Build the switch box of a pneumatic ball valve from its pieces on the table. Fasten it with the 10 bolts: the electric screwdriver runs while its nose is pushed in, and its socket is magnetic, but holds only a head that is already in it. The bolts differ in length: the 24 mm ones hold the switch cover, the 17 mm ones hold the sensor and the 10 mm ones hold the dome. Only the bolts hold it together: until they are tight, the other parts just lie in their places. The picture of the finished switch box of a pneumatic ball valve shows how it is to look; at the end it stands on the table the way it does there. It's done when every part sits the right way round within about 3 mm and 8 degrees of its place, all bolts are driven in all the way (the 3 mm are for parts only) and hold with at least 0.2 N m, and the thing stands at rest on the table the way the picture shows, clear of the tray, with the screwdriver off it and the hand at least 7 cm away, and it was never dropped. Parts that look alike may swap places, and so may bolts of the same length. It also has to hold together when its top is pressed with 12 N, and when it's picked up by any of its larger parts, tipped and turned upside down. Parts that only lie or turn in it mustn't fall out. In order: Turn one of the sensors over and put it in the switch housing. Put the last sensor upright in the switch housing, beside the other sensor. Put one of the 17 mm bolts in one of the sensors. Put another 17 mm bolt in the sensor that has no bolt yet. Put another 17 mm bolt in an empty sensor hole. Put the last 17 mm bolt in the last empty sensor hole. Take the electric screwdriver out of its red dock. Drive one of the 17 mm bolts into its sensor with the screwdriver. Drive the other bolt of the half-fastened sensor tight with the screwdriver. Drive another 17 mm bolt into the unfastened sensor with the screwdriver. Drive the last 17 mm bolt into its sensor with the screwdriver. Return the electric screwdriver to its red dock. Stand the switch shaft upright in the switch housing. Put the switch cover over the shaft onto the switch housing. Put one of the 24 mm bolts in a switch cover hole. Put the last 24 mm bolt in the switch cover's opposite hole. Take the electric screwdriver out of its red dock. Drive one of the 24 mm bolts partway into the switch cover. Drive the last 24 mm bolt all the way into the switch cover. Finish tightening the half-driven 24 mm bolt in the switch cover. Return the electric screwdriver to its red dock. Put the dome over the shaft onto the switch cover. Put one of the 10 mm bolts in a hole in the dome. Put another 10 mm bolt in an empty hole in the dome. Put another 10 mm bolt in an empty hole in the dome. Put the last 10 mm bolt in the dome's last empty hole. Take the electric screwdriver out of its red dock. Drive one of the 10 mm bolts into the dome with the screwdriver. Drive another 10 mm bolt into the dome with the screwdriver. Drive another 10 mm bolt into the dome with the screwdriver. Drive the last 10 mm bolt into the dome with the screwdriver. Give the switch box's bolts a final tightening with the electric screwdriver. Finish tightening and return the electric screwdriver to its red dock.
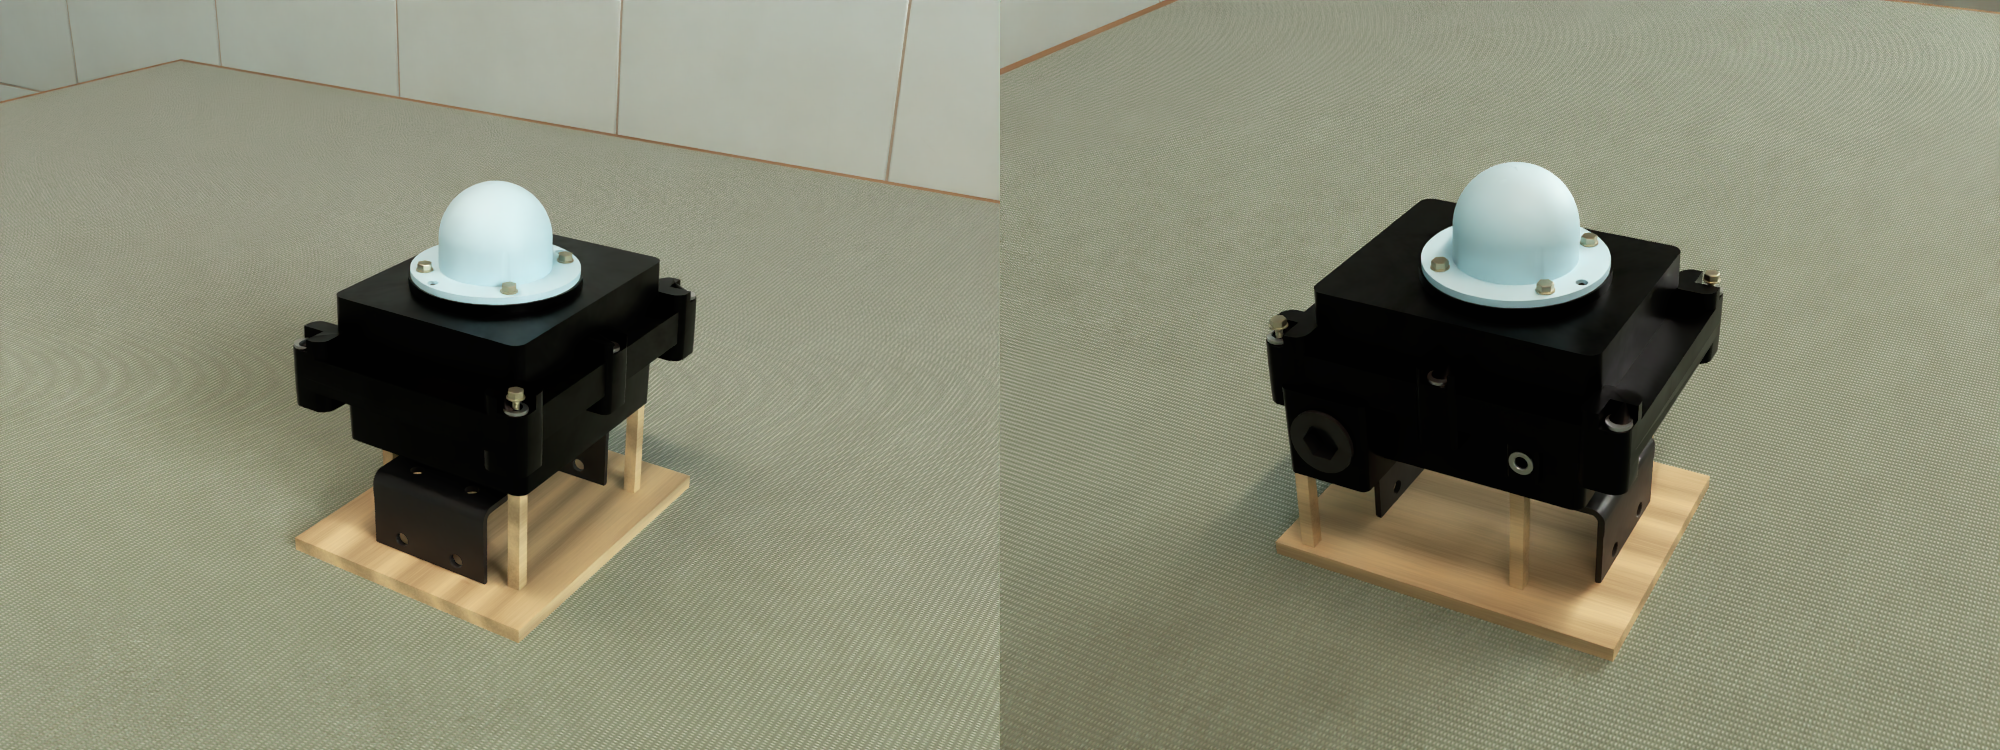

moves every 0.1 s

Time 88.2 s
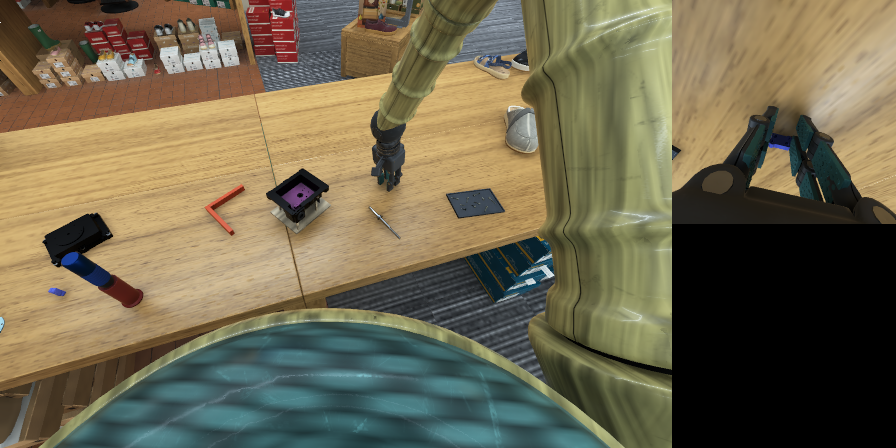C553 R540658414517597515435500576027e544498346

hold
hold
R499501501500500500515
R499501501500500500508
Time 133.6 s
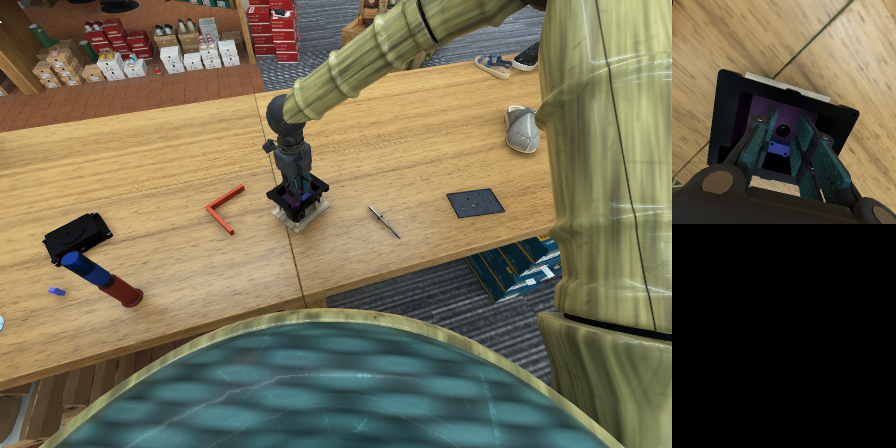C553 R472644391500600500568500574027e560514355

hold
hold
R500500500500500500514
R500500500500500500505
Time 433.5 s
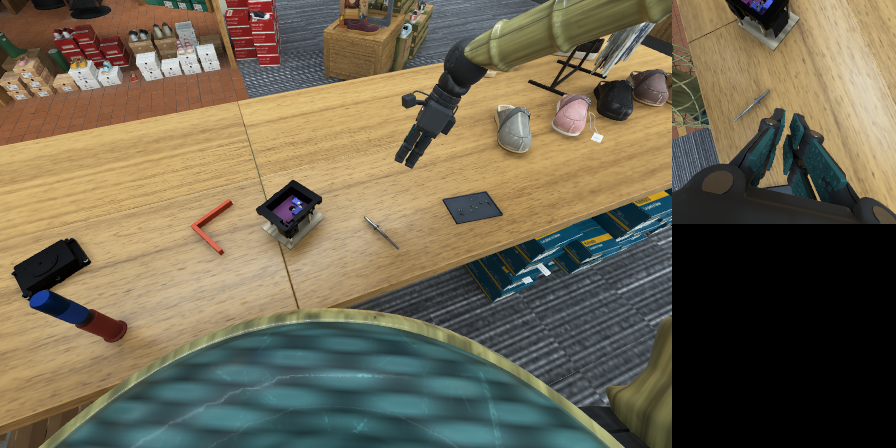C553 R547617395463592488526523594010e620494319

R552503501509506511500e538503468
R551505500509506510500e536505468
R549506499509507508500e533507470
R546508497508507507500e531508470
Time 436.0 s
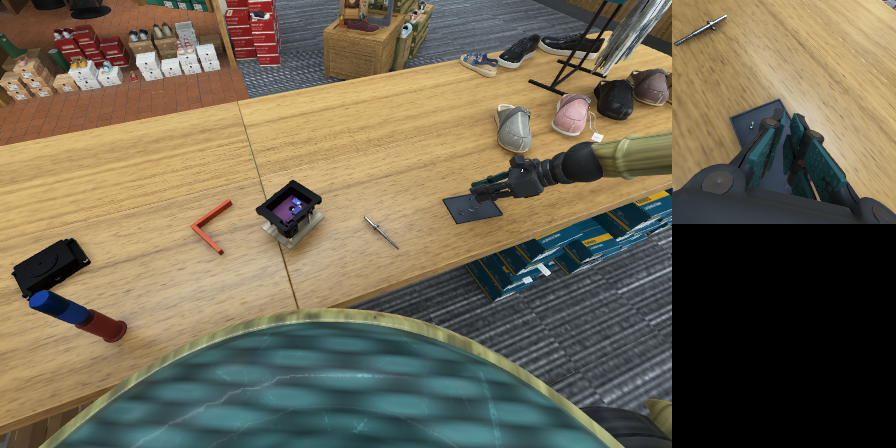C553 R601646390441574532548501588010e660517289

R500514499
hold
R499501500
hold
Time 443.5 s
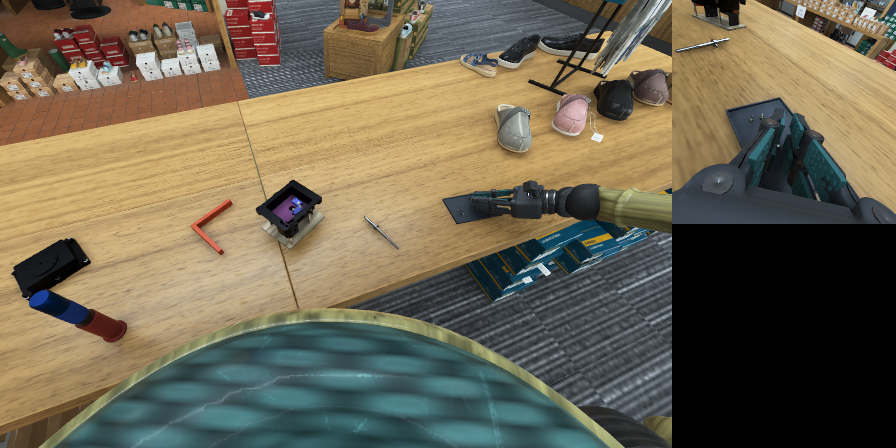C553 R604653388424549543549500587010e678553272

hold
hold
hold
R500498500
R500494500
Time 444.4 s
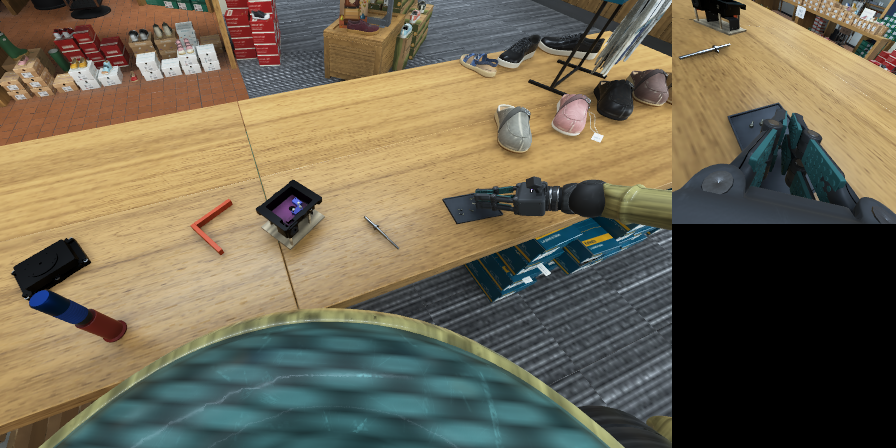C553 R603650388424549543549500587006e679552270

hold
hold
R500499500
hold
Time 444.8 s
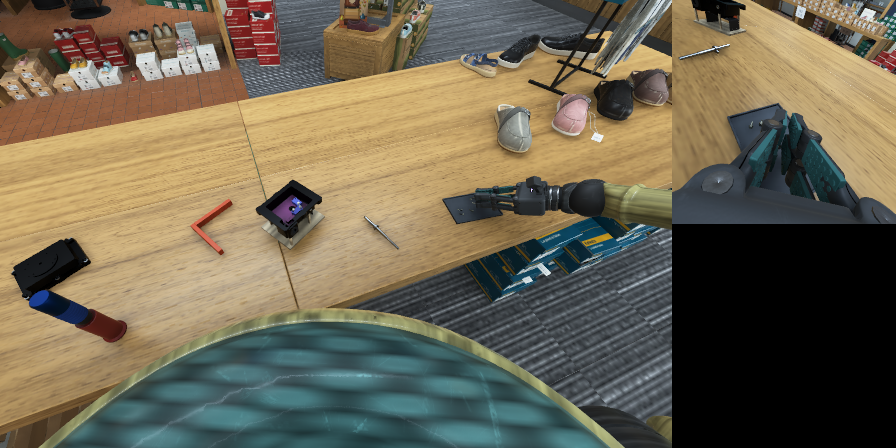C553 R603650388424549543549500587006e678552270

hold
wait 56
R499497500
R499490500
R500482500e499488496
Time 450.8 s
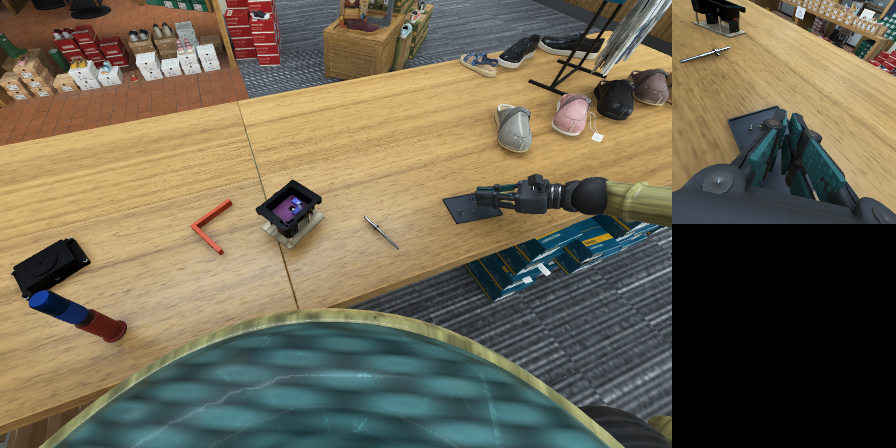C553 R603647388424549543549500587006e678551270

R500476500
R499475500
R499480500
R499487500
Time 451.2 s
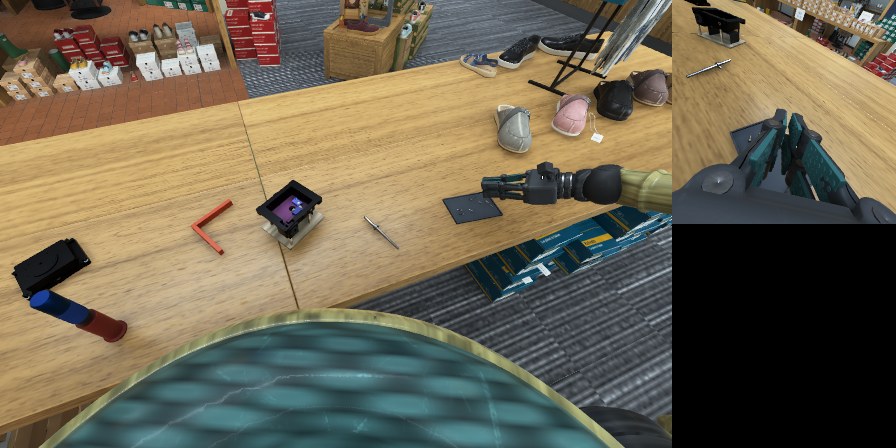C553 R604638388424549543549500587006e678545267

hold
R499498500
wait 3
R499499500
R498498501500499500500
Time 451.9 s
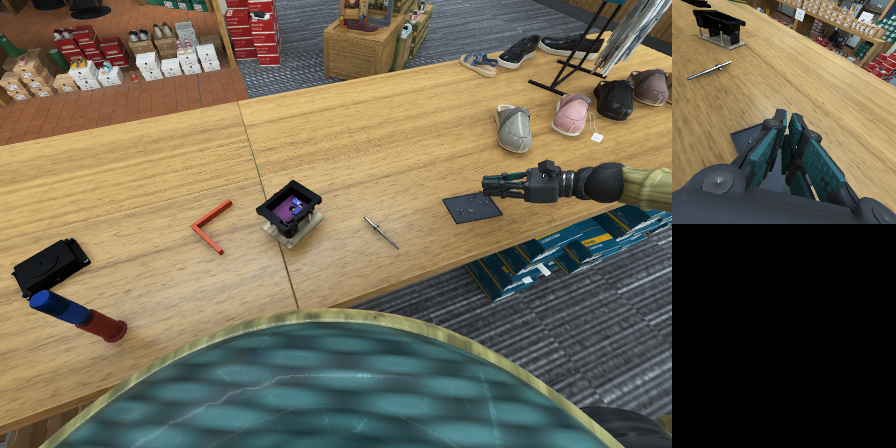C553 R603637388424549543549500587006e678544266

R497497502500498499500
R495495502500498499500
R493494502499497498500
R491492502499496498500e495490510
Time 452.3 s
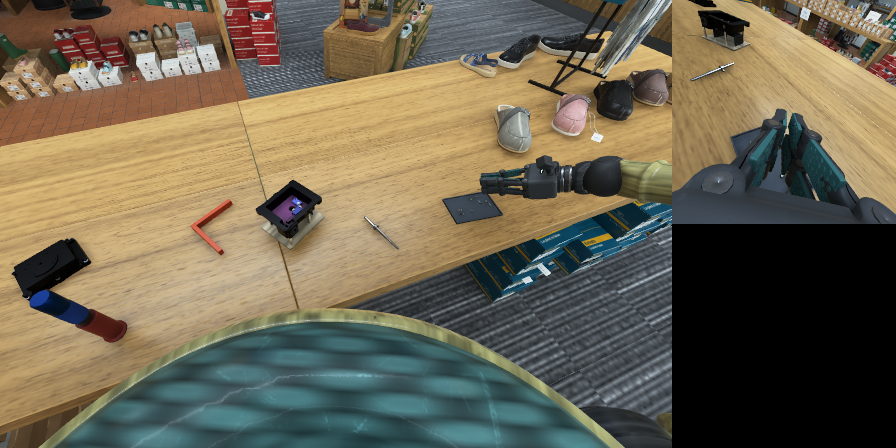C553 R601635389423551539545500589006e677542269

R489491504499496498500
R488491504498495497500e493488513
R486489504498494496500
R484488505498493496500e490484518
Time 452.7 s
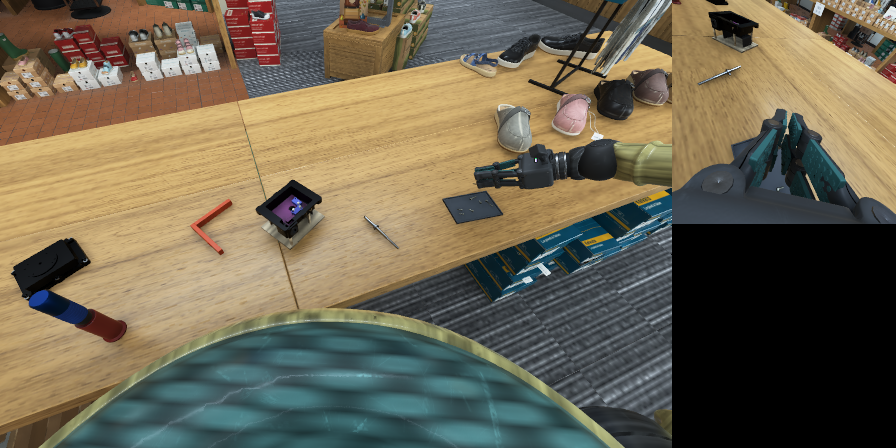C553 R596631391423555532538500592006e674536275

R481487505498492496500e489484520
R480487505497491495500e487483521
R478486505497491494500
R475486505498490494500e483480524
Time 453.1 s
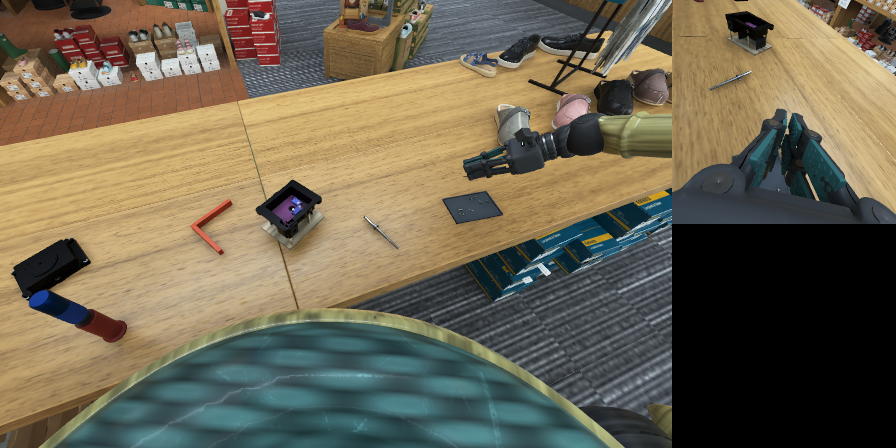C553 R587625393424562519526502597006e668528284

R473486505498490493500e482482525
R471487505498489492500e479481526
R469487504498488491500e477480527
R467487503498488490500e475479528
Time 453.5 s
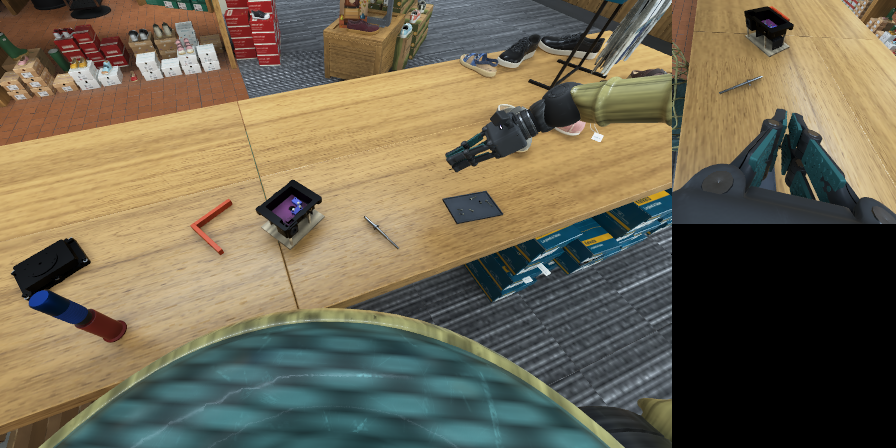C553 R575620395430571505509502600006e659520295

R465487503498488490500e473479528
R464489502499488489500e470481529
R463491502499488489500e468481528
R461491501500487488500e466481528
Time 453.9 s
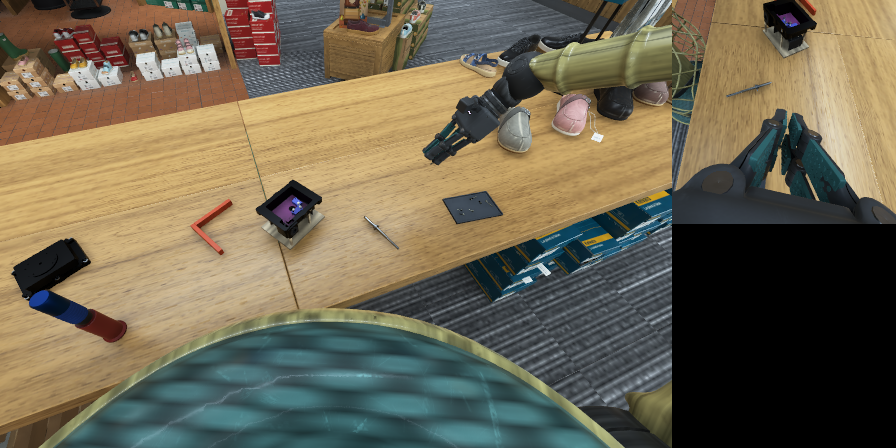C553 R559615396443582492491504600006e646511307

R460492500501487487500e465482528
R459493500501488487500e464483527
R459495499502488487500e462484526
R459496498503488487500e461486524
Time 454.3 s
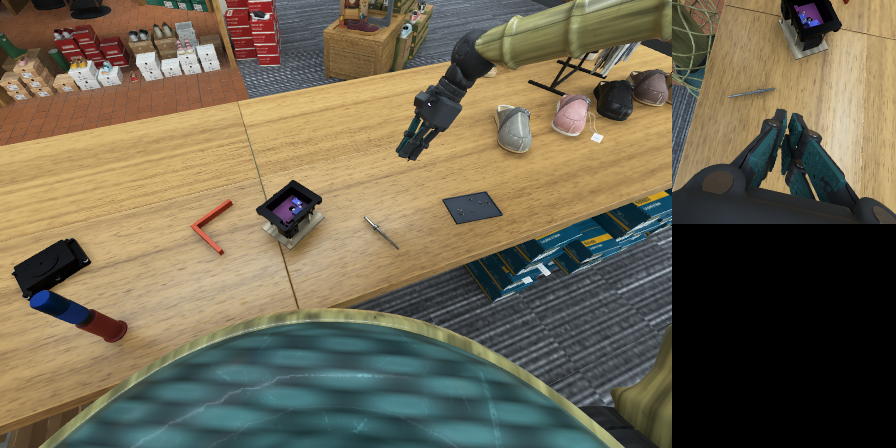C553 R542613395463592485474505596006e630504319

R458496497503489487500e460487523
R457496496503489488500e459488522
R457498495504489488500e458489521
R458499495504490488500e459492520
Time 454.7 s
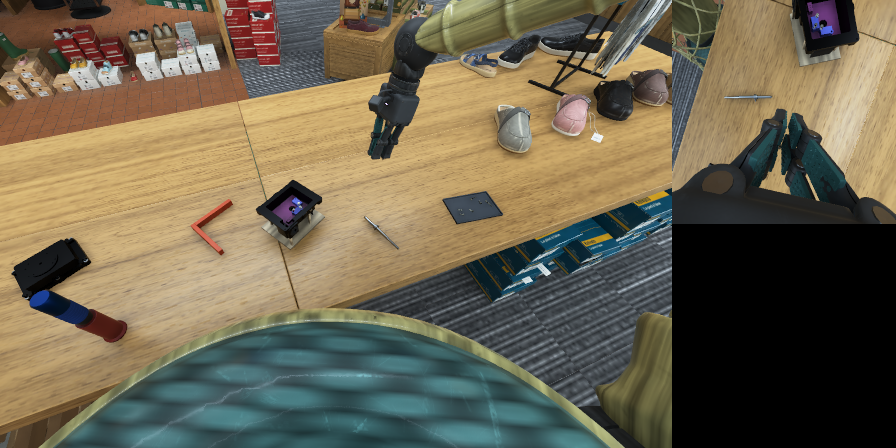C553 R526612394481597485461507592006e613499329

R458499494505491489500e459493519
R457500494505491490500e459495517
R457500492505491490500e459497516
R458501492505491491500e460499515
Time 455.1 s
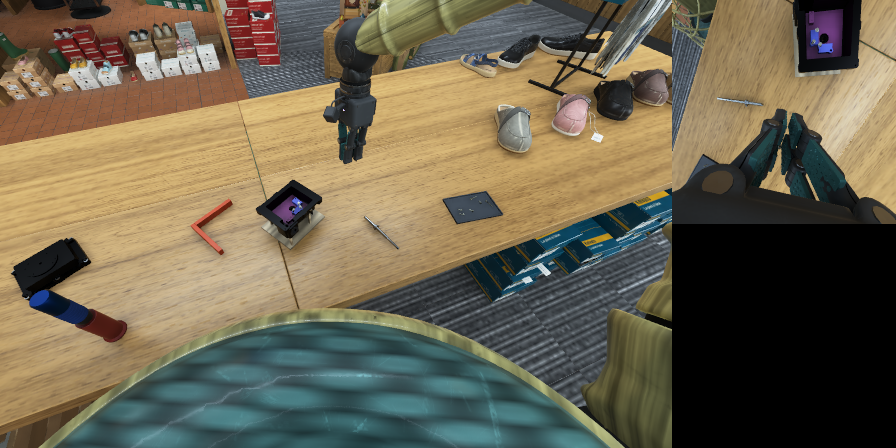C553 R505612391501600491448508585006e595496336

R460501491505492492500e462499513
R462501491505493493500e464501512
R463501490505493493500e465502511
R464501490504493494500e467503510
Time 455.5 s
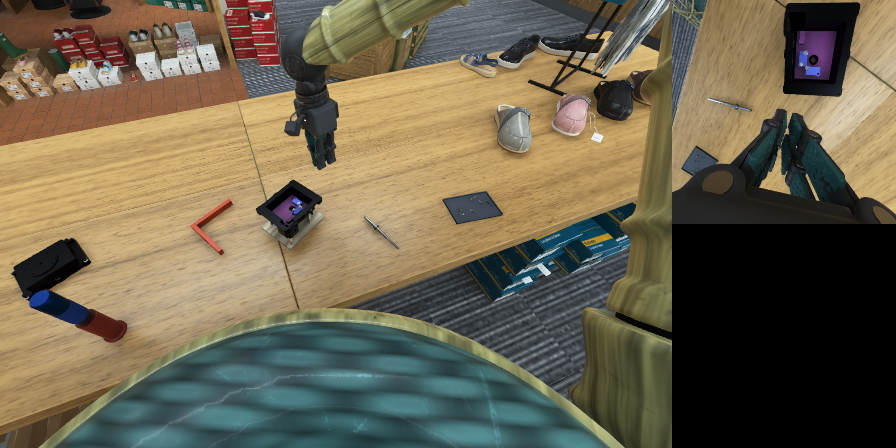C553 R489612387512599499440508580006e579496342

R466502490504494495500e469504509
R469502490504494496500e471504508
R472502490503495496500e474504507
R474501491503496496500e476505506
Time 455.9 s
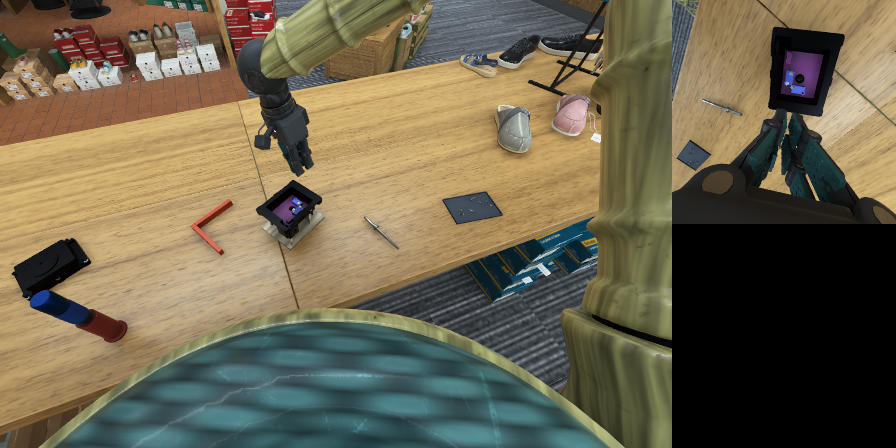C553 R476613383519598505434509575006e566498345

R476501491503496497500e479505505
R480502491503496498500e482504504
R484501493502497498500
R486501494501497498500e487503502
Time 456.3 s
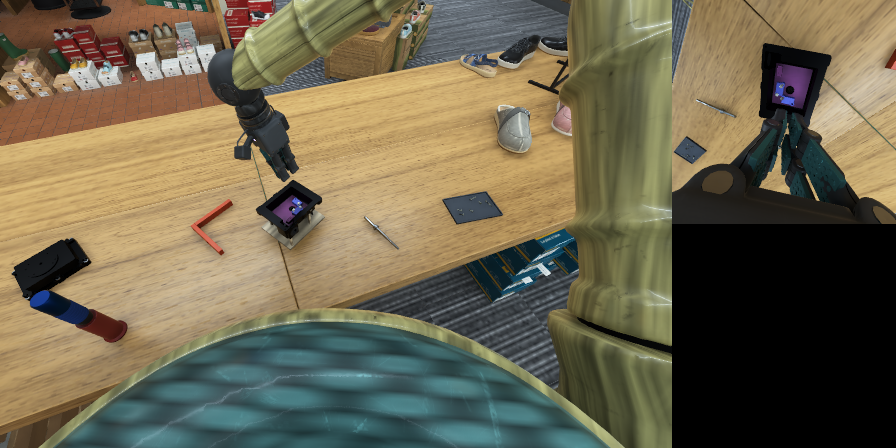C553 R467614379522597510431509572006e557499347

R488500495501498499500
R492500497e494503502
R496499498
hold
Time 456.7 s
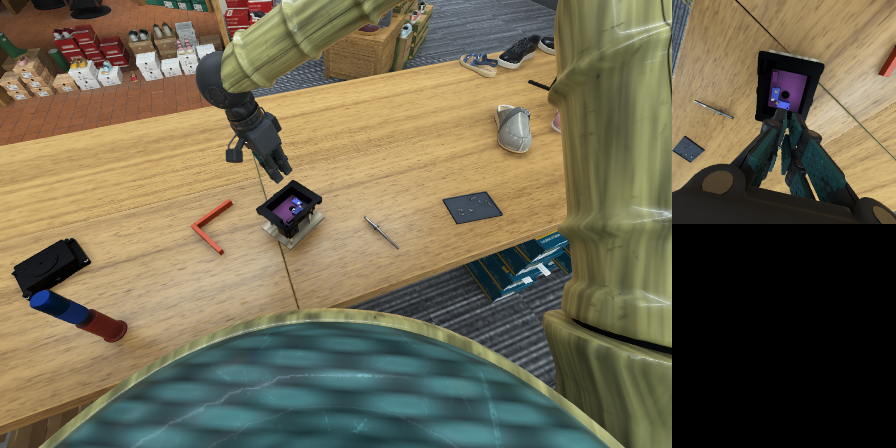C553 R464614378523597511430508571006e554500348

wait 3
R500501500
R500508500
R500519500
R500531500500499499500e491516510
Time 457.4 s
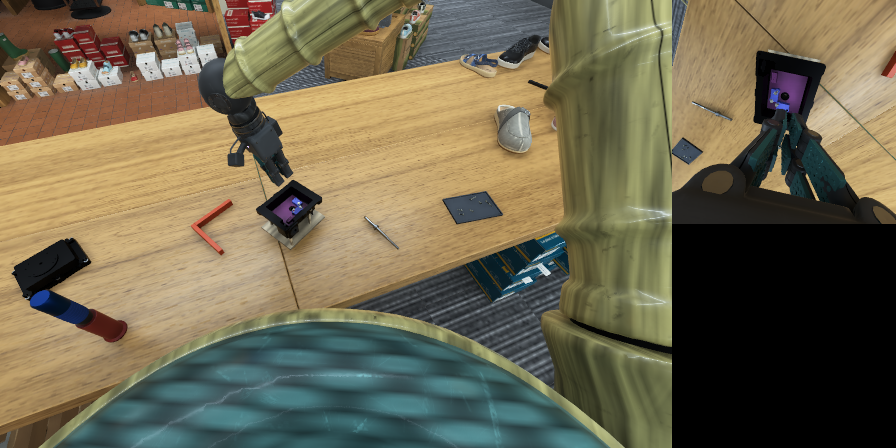C553 R465618378523597511430508571006e553502349

R499539500
R499535500501500500500
R499525499e494513507
R500512499
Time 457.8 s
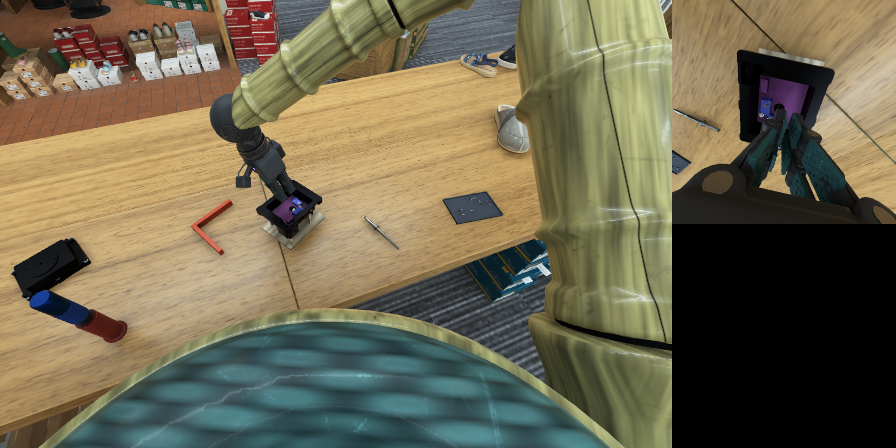C553 R464632378523597512430509571006e549509353

hold
hold
hold
hold
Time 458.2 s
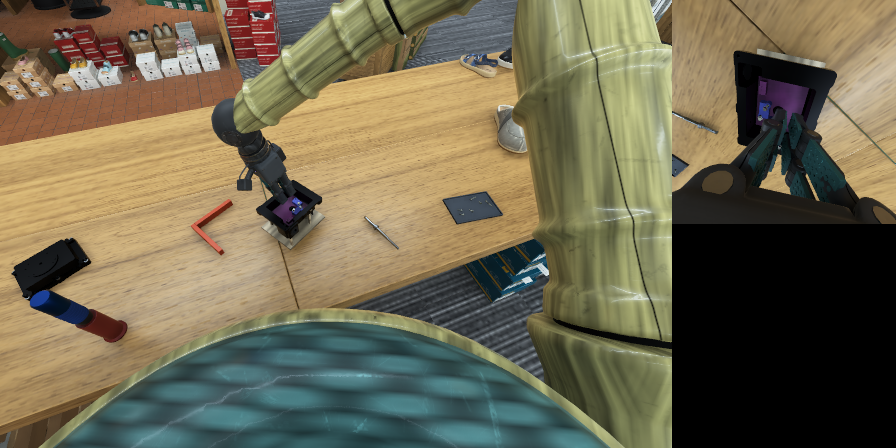C553 R464633378523597512430508571006e549510353

hold
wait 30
R500501500
R502505502
R504509503
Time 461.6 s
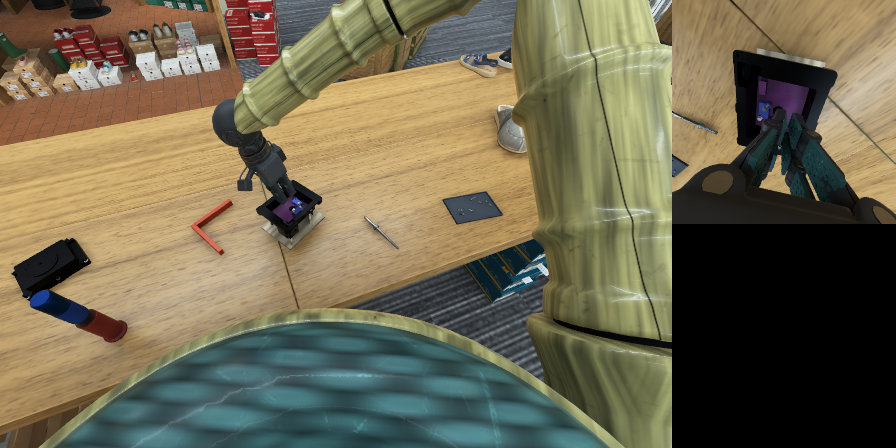C553 R464633378523597512430508571006e549510353

R503510503
R501508501
R500504500
hold
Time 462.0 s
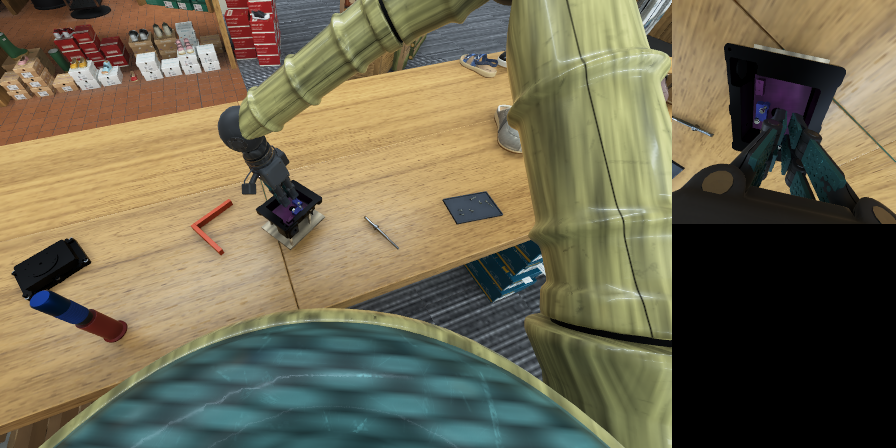C553 R466637379523597512430508571006e549512354

hold
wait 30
R500501499
R500502499
R500503500
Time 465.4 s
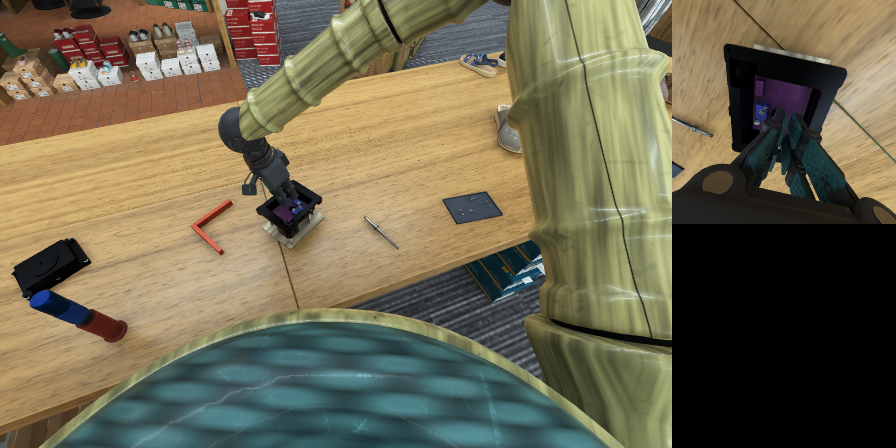C553 R466638379523597512430508571006e548512354

R501503500
hold
hold
R499500500
R499501500
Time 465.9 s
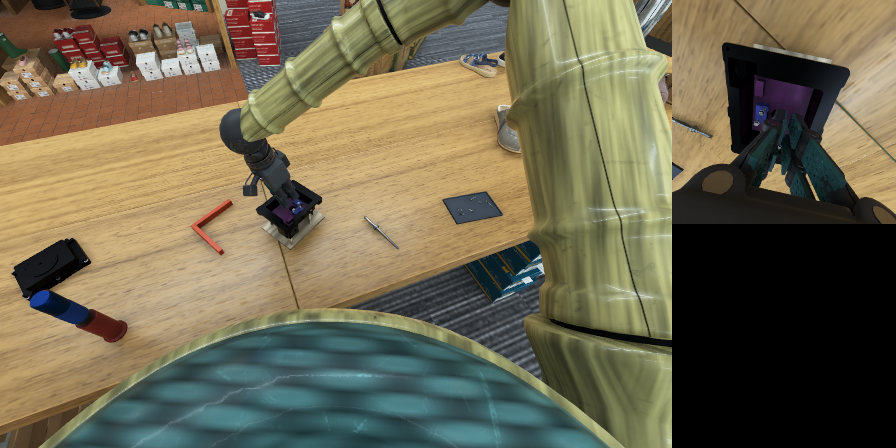C553 R466639379523597512430508571006e548512354

R500502500
R501503500
R500503499
hold
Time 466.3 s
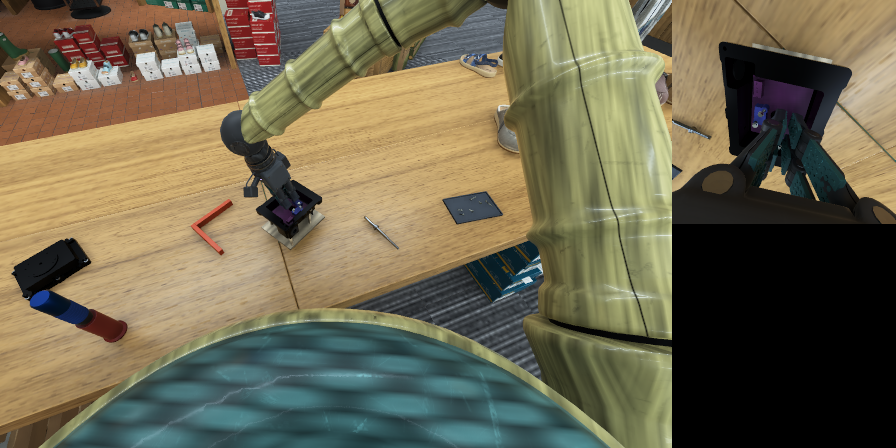C553 R466640379523597512430508571006e548513355

hold
hold
hold
R500500500500500500504
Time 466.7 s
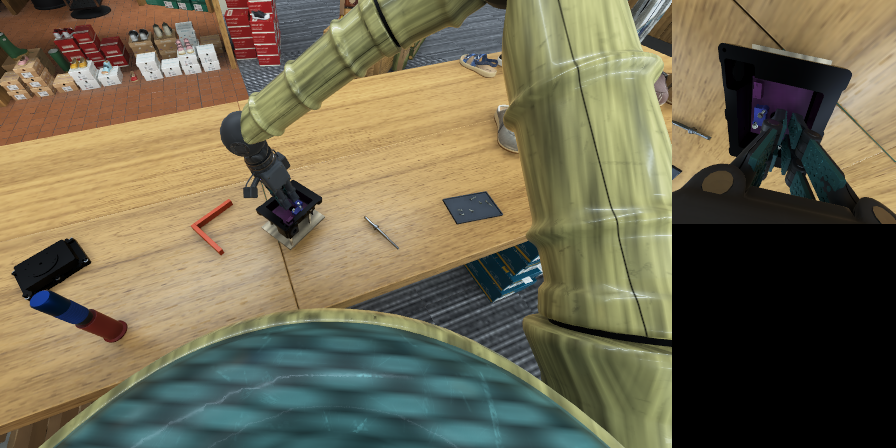C553 R466640379523597512430508571006e548513355

hold
R500498500
R500493500
R500487499e506496498
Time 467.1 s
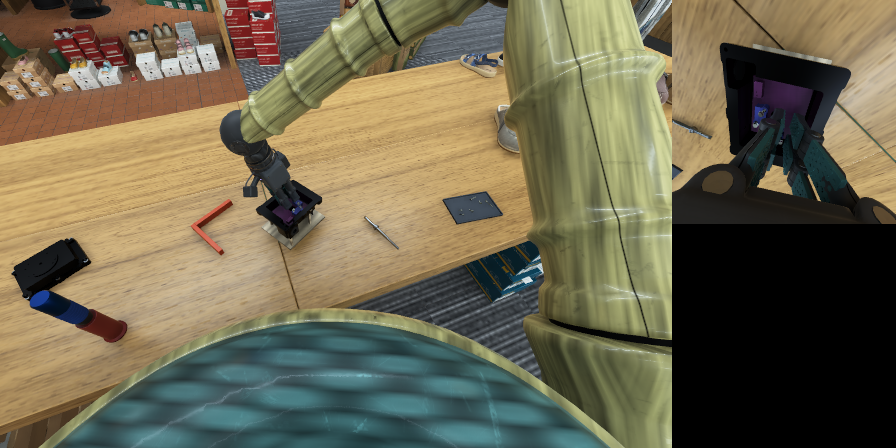C553 R466639379523597512430508571010e548512354

R498482498
R496481497
R494484496
R494490495
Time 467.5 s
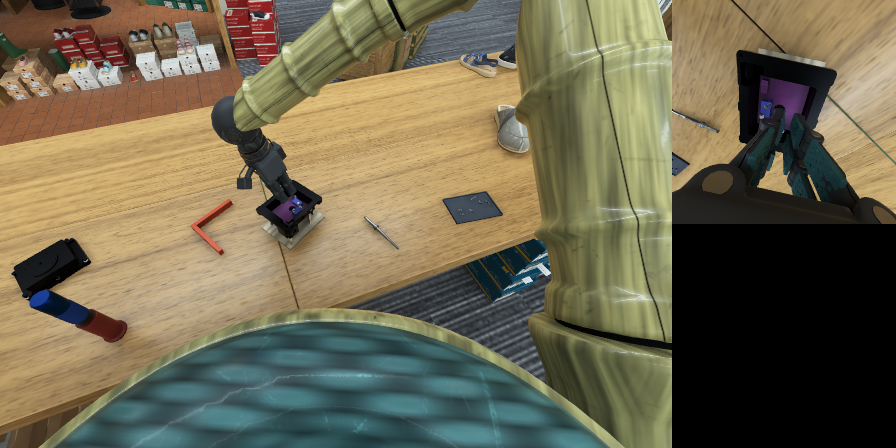C553 R464631378523597512430508571010e549508352

R497496497
hold
hold
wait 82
R500499500
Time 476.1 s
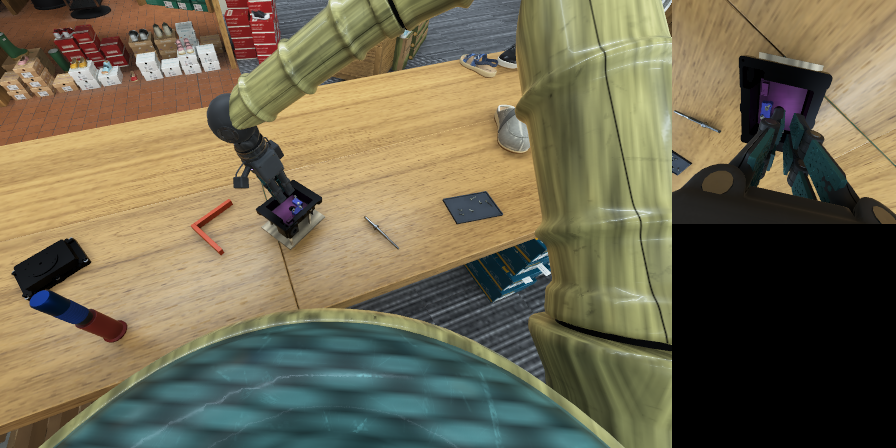C553 R464630377523597512430508571010e549508352

R500492500
R500483500
R500470499e510488493
R500460498
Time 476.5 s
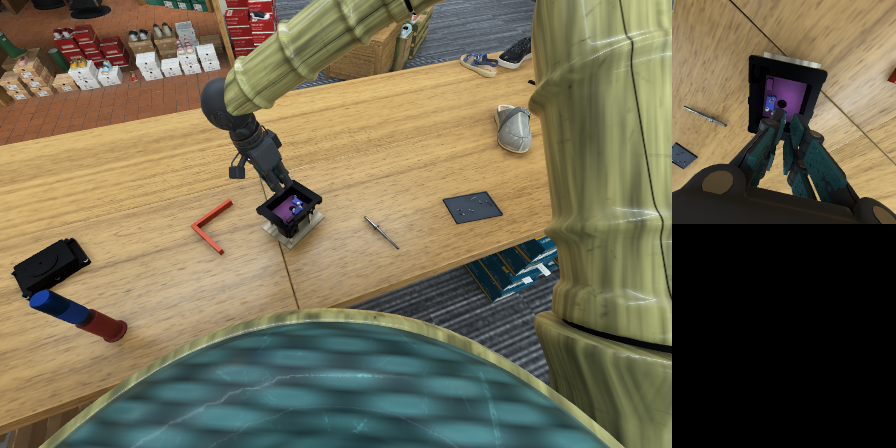C553 R464621377523597512430508571010e551504350

R500454499
R499452500e511480487
R499456501
R500463501
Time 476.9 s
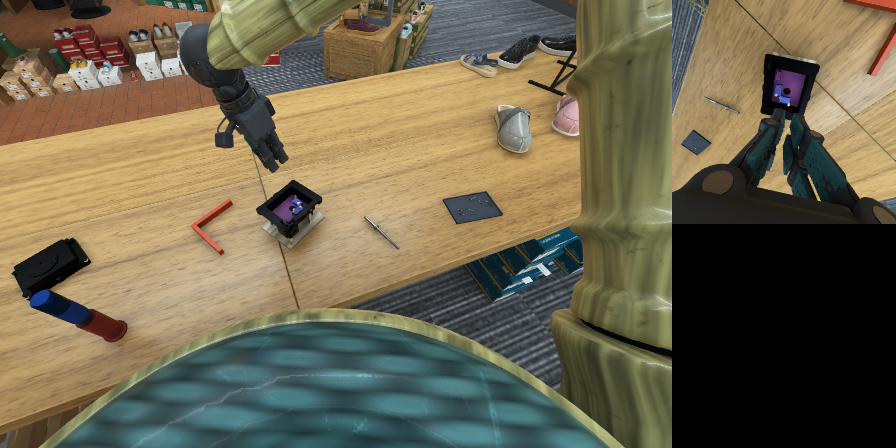C553 R463603377523597512430508571010e556496344

R500473501
R500483500
R500493501e503500500
R500498501
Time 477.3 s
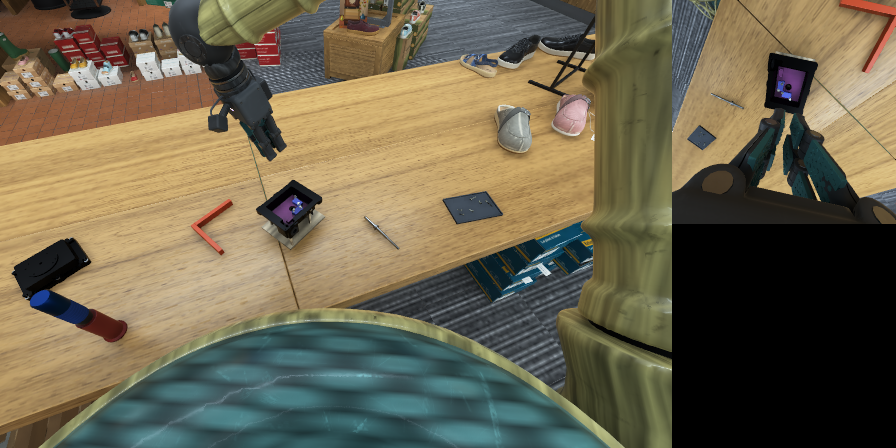C553 R463595377523597512430508571010e557492342

hold
hold
R500500499
B498500499
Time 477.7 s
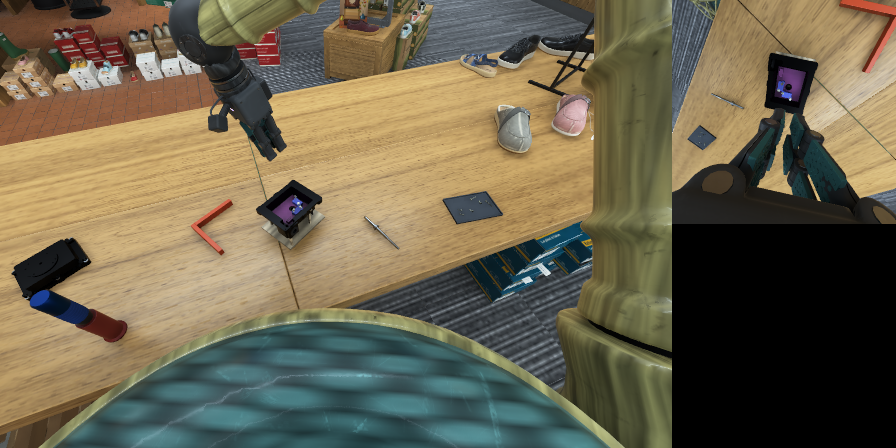C553 R463595377523597512430508571010e557493342

R503500501 B490500492
R510499501500502500500 B477500482
R519498500500504500500 B463501471
R524497501500504500500 B452502461
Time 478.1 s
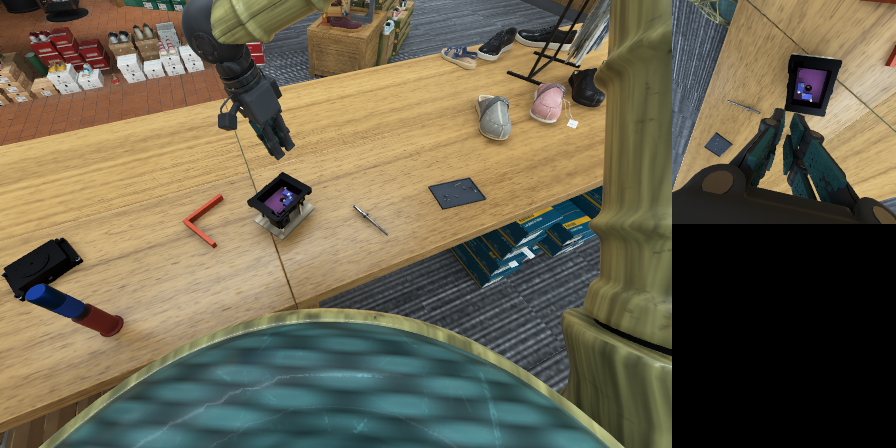C553 R469595378524597510432509573010e559492345

R524498501500504500500e520499498 B445502457
R518500502500503500500 B441502455
R510501501500502500500 B441502454
R504499500 B445502457
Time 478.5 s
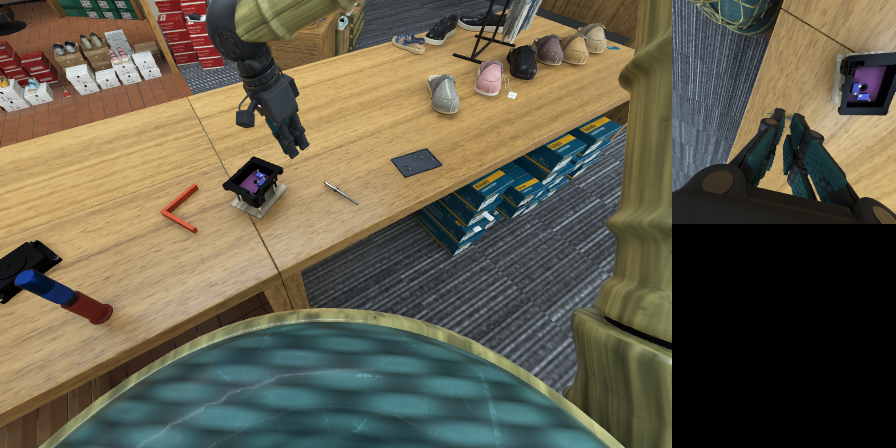C553 R476595379524597509435508576010e565492345

R497500500 B453502464
R488501500500498500500 B466501475
R479502499500496499500 B480500487
R473502498500495499500e478503504 B492500497
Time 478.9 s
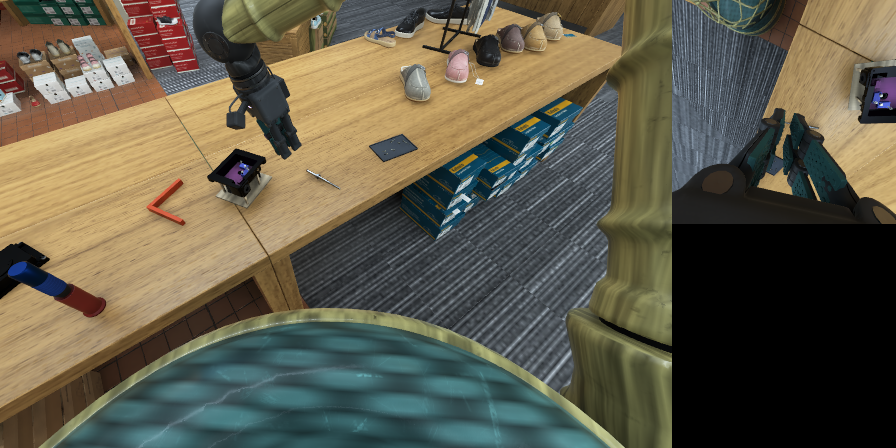C553 R470595378524597511432508573010e563491342

R472502497500496500500 B499500507
R474500496500496500500 B501500518
R475499494500495500500 B500500528
R474499493500495500500e481504503 B500500537
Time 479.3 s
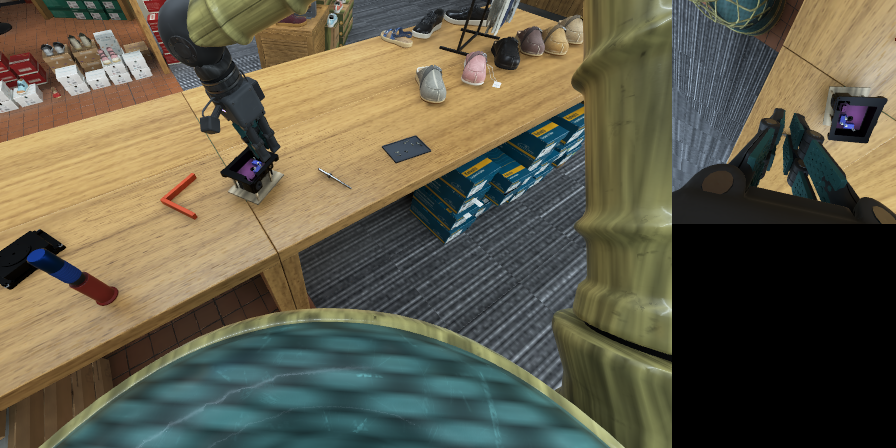C553 R459595376523597512428509568010e556492341

R475500493500495500500 B501500546
R478501494500496500500 B501500554
R479501494500496500500 B501500562
R480499493500496500500 B500500569
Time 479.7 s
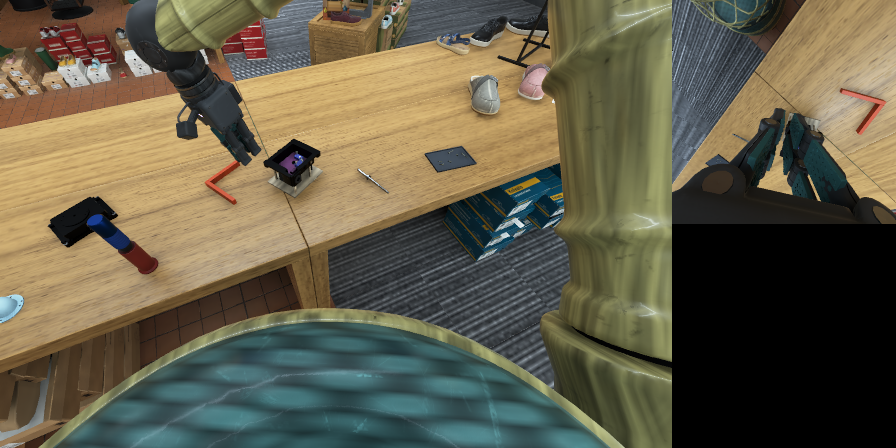C553 R449595373522597513423509564010e549494341

R483499494500497500500 B500500573
R486500495500497501500e491503501 B500500577
R488500496 B500500579
R492500496501498500500 B500500581
